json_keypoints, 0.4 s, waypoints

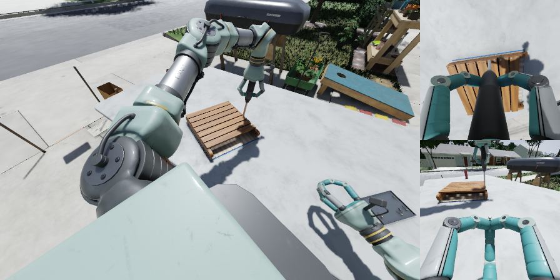R 499 -42 871, 33 93 -14, 79 -36 -50, 0, tips 0 -8 133, 6 4 133, -6 3 132. L 620 408 954, 2 0 -100, 17 -99 0, 28, tips 0 21 132, 19 -13 132, -19 -11 131. Base. Head 50 50. Camera 69 56 1350, 41 49 -77, 77 -64 0
{"right": {"points": [459.0, -154.0, 887.3, 491.2, -38.6, 875.9, 507.0, -45.7, 866.0], "thumb": [0.0, -7.9, 132.6], "index": [6.3, 3.8, 132.8], "middle": [-6.0, 3.2, 132.2]}, "left": {"points": [616.8, 407.6, 1073.6, 623.9, 384.1, 953.7, 615.7, 431.4, 953.6], "thumb": [0.0, 21.2, 131.7], "index": [18.9, -12.7, 132.1], "middle": [-18.9, -11.3, 131.4]}, "base": [0.0, 0.0, 0.000], "head": [0.874, 0.881]}

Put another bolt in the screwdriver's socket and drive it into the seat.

{"right": {"points": [460.3, -153.1, 886.9, 492.5, -37.7, 875.1, 508.3, -44.9, 865.2], "thumb": [0.0, -3.9, 129.9], "index": [0.7, 0.9, 128.9], "middle": [-1.1, 0.4, 129.1]}, "left": {"points": [616.5, 409.7, 1051.4, 620.6, 393.1, 931.5, 615.0, 425.9, 931.4], "thumb": [0.0, 5.2, 120.8], "index": [-3.3, 2.0, 113.7], "middle": [2.7, 1.5, 114.6]}, "base": [-0.1, 0.0, 0.000], "head": [0.872, 0.881]}
